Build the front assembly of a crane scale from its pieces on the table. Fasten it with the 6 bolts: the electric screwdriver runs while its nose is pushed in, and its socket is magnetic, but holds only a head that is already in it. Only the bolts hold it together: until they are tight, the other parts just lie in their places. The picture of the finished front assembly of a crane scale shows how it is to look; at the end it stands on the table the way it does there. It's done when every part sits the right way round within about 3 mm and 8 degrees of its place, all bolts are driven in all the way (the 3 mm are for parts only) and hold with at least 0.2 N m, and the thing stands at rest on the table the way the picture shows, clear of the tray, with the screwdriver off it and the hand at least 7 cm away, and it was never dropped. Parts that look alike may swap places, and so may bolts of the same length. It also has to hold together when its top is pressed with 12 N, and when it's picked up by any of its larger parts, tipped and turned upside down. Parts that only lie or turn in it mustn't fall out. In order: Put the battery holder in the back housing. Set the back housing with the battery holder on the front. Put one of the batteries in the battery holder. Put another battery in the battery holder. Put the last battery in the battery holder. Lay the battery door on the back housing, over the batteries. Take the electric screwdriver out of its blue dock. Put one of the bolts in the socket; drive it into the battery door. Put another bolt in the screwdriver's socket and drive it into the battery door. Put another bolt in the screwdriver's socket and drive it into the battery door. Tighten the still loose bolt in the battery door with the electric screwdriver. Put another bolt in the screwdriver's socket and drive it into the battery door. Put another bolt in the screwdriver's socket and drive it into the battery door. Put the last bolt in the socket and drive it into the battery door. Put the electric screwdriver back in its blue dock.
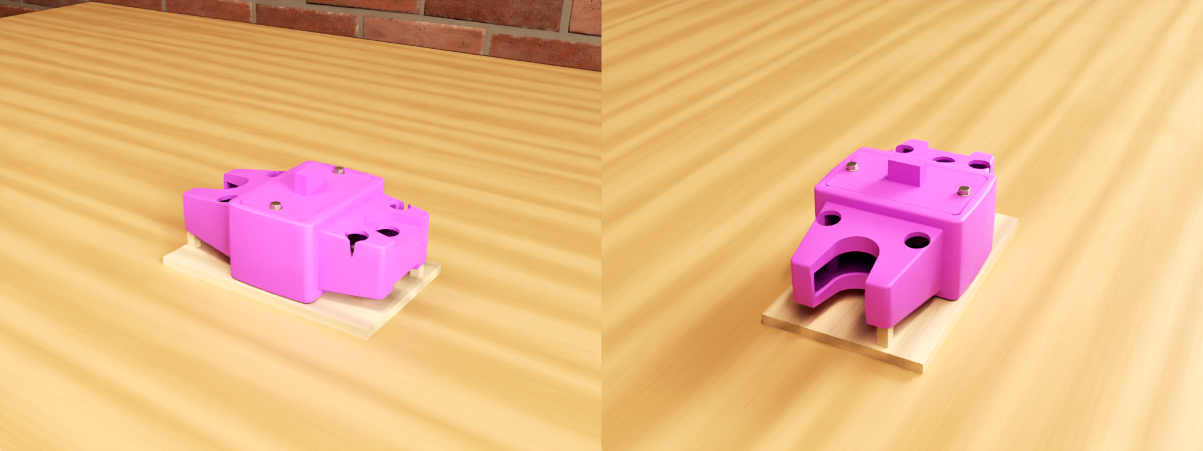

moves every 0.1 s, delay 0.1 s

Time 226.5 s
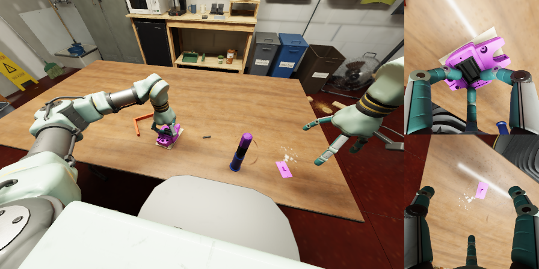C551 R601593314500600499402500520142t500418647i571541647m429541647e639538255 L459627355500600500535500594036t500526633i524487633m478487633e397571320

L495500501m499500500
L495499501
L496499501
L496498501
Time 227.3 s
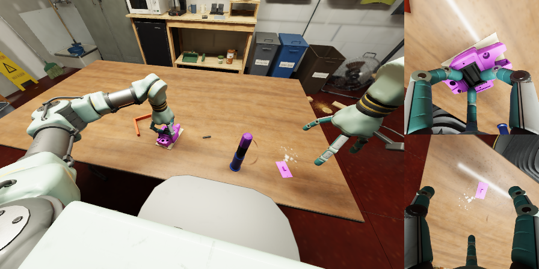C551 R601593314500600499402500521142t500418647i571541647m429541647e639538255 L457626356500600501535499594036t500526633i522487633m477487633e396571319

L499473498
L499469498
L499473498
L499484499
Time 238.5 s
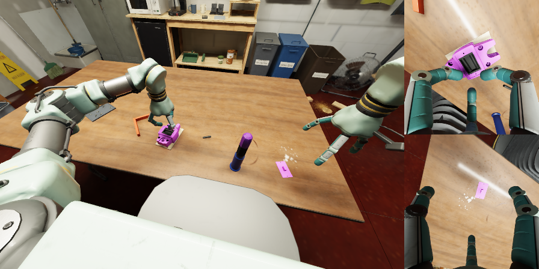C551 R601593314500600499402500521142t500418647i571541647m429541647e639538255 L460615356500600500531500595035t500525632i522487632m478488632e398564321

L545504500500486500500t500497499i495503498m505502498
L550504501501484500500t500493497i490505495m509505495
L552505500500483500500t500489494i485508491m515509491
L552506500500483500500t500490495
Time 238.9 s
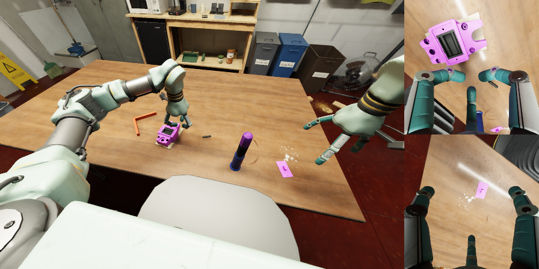C551 R600591314500600499402500521142t500418647i571541647m429541647e637537255 L476615358500600501514499599022t500521631i516491630m484490630e409566330

L551506500500483500500t500503503i505497504m495498504e548503513
L549507500501484500500t500505505i509495507m492495507
L544509499501485500500i509495507
L536514497501487499500e535507505
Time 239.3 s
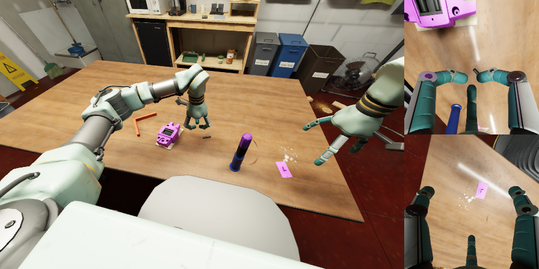C551 R601593314500600499402500520142t500418647i571541647m429541647e639538255 L496620357499600501491499600021t500519632i516491631m485491631e428570333

L526517497500490499500
L516517498500494499500
L507515498
L501511499
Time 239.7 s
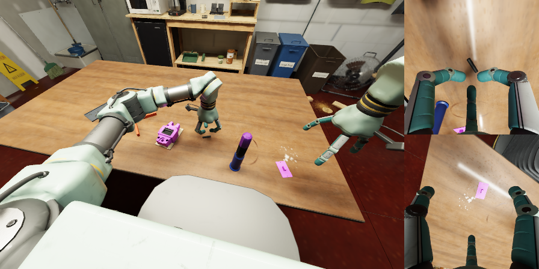C551 R601593314500600499402500521142t500418647i571541647m429541647e639538255 L505626357500600500480500598024t500520633i517490633m483490632e438573334

L499506499
hold
hold
hold
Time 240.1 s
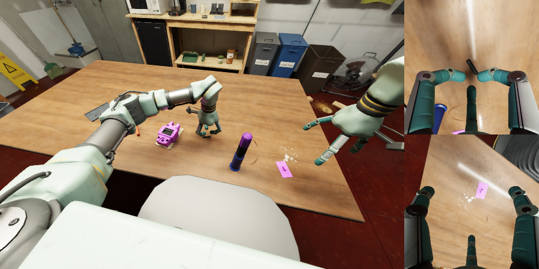C551 R601593314500600499402500520142t500418647i571541647m429541647e639538255 L505628357500600500480500598024t500520633i518490633m483490632e439575334

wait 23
L498503499
L496510498
L495518497
L494522497e498510497
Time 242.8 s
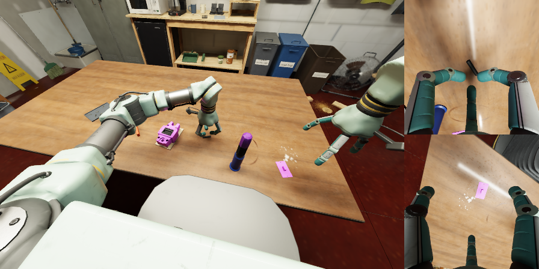C551 R601593314500600499402500521142t500418647i571541647m429541647e639538255 L505630357500600500480500598024t500520633i518490633m483490632e438576334

L495521498501500501500
L497517500e501503499
L499510500
L499504500
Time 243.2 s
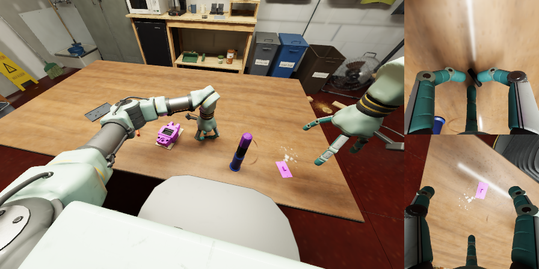C551 R601593314500600499402500520142t500418647i571541647m429541647e639538255 L504638356499600501480499598024t500520633i518490633m483490632e437579333

hold
hold
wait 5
L499501499
L499503499
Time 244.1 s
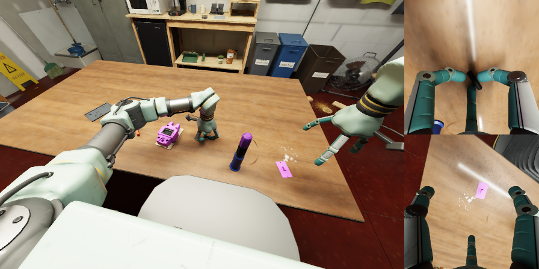C551 R601593314500600499402500521142t500418647i571541647m429541647e639538255 L504639356499600501480499598024t500520633i518490633m483490632e437579333

L499504499
L499504499
L499499499
hold
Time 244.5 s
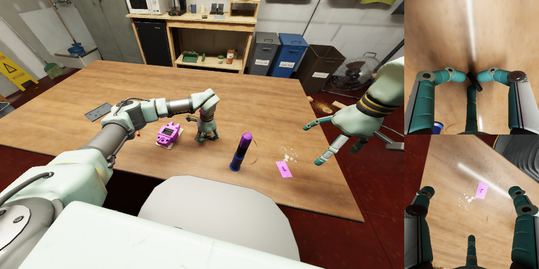C551 R601593314500600499402500521142t500418647i571541647m429541647e639538255 L504641356499600501480499598024t500520632i518490632m483490632e437580332

Lm499500501
hold
hold
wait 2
L499498499
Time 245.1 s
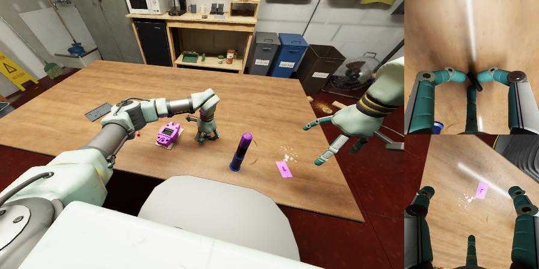C551 R601593314500600499402500520142t500418647i571541647m429541647e639538255 L504640356499600501480499598024t500520633i518490632m483490632e437580332

L499497499t500498500i499501500m501501501
Lt500495500i496502500m504502500
Lm505503500
Lt500496500i496502500m505503499
Lt500496500i496503500m504502500
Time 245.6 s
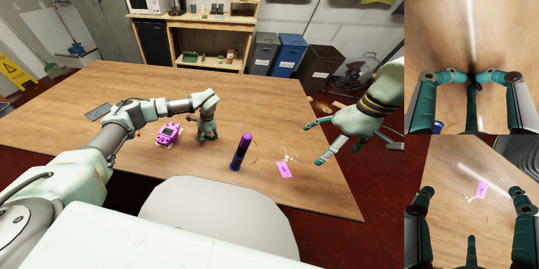C551 R601593314500600499402500521142t500418647i571541647m429541647e639538255 L504640356499600501480499598016t500516633i515491633m486492633e437580332

Lt500500499i499501499m501501499
Lt500499498i497502497m503502497
hold
Lt500497499i497502498m503502498
